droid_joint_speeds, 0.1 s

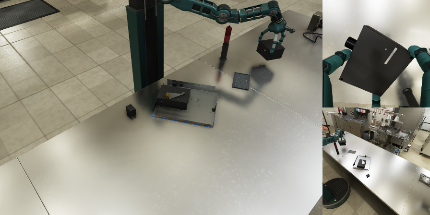R joints -38 67 42 17 -72 154, 572 428 131, 0 0 -100, -43 -90 0, 124, tips 0 -61 154, 66 38 154, -64 37 153. Torso joints 541. Base. Camera 1154 -1002 932, -54 48 -69, 67 74 0

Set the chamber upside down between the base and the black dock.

[0.00, -0.02, -0.01, 0.00, 0.03, -0.01, 0.26, 0.000, 0.000, 0.000, 0.000, 0.000, 0.000, 0.000, 0.000, 0.000, 0.059, 0.000, 0.000, 0.00]
